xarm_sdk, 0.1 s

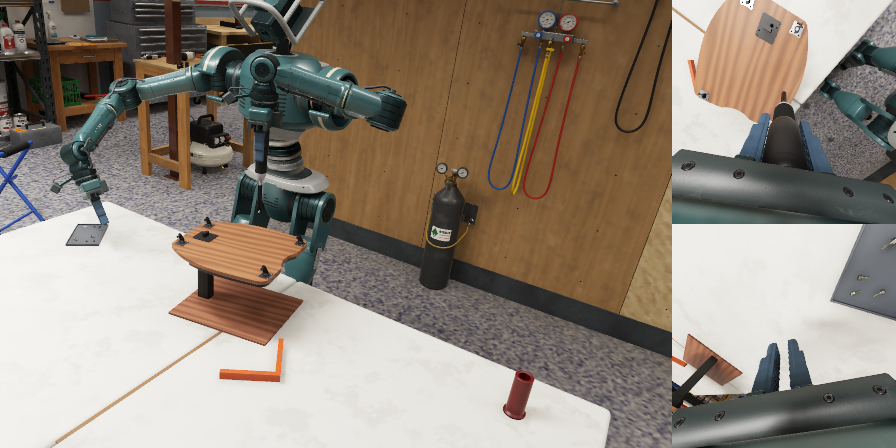R 497 -274 103, -3 45 -89, -41 -82 -40, 12. L 385 213 402, 1 0 -100, -92 -40 -1, 35. Base. Camera 1405 1003 808, -80 -44 -41, -52 85 10
right.set_servo_cartesian([497.0, -274.3, 102.5, -156.0, 12.2, -21.3])
right.set_gripper_position(91)
left.set_servo_cartesian([384.8, 212.6, 401.6, -179.5, -0.1, -66.3])
left.set_gripper_position(267)
base.move(0.0, 0.0, 0.0)

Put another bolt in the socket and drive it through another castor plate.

right.set_servo_cartesian([502.9, -303.9, 86.3, -167.7, 13.2, -43.4])
left.set_servo_cartesian([372.8, 257.6, 393.6, -179.5, 0.0, -66.3])
left.set_gripper_position(157)
base.move(0.1, 0.0, 0.0)
